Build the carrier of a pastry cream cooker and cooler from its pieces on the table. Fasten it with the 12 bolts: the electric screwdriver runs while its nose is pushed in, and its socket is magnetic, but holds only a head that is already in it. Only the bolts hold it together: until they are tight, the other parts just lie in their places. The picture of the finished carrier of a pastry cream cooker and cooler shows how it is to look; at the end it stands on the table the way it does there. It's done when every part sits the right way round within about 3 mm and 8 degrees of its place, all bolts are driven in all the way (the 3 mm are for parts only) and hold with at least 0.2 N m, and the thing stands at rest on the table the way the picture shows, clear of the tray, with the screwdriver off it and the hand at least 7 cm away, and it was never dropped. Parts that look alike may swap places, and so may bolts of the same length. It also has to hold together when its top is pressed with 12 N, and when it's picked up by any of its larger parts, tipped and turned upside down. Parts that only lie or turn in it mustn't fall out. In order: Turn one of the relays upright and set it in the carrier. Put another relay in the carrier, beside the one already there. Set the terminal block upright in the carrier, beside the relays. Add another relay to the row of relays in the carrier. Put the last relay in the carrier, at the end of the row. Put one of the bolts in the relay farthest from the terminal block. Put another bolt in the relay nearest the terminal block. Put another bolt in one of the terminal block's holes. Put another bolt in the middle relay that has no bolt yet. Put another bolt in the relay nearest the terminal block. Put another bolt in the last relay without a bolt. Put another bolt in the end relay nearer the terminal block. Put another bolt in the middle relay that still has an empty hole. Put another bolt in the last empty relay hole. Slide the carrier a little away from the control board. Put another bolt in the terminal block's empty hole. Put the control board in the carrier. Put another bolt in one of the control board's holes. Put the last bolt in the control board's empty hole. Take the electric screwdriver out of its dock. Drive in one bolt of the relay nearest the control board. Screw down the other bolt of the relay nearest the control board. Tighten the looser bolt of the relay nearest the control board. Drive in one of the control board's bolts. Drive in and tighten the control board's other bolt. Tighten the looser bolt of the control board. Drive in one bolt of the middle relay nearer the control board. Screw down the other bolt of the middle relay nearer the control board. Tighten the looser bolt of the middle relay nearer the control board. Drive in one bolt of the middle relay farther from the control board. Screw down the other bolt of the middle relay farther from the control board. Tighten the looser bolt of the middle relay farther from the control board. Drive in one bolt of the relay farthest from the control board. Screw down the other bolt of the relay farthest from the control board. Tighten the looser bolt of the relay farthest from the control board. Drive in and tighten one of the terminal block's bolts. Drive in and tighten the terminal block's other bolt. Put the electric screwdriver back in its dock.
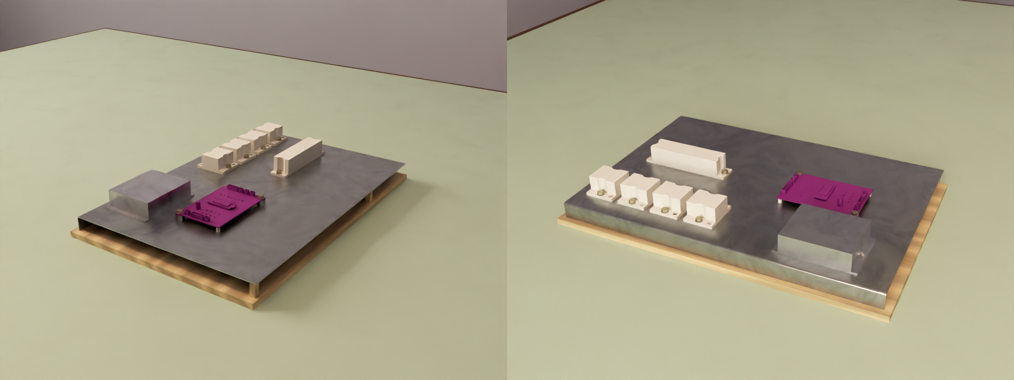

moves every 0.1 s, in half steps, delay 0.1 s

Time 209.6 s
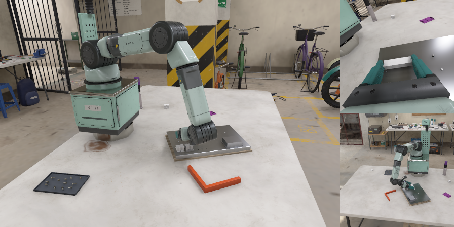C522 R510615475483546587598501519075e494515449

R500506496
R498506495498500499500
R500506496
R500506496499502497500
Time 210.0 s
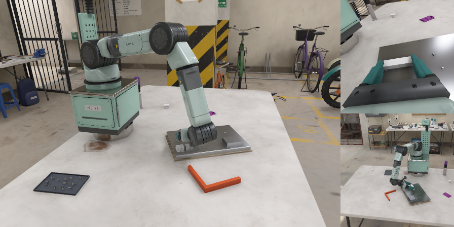C522 R510616475483547587598500519075e494515449

R500506496
R501504498500500500500
R500504500
R500504500
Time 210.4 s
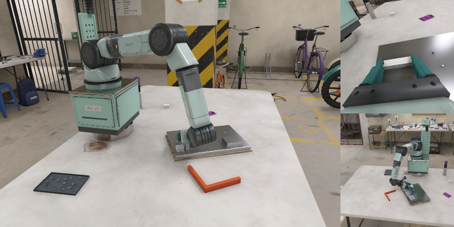C522 R510617474483547587598500519075e493516448

R500504500
R500506500
R500506500
hold
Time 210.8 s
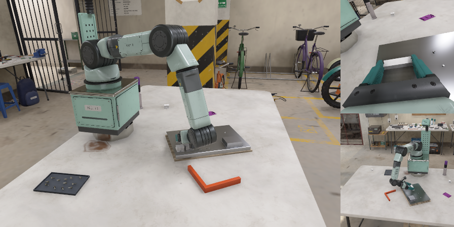C522 R510618474483547587598500519075e493517448

hold
hold
hold
Re489500485
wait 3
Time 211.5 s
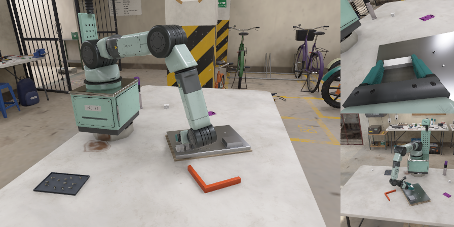C522 R510618474483547587598500519075e492517446

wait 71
R500506500498500499514
R500506500498500499509
hold
hold
